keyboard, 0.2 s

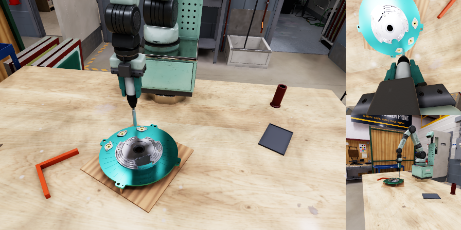R -121 388 599, 1 100 1, -99 0 13, 35. Camera 600, 2 62 78, 100 -3 0

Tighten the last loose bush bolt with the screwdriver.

> a21 r5 s12 x35
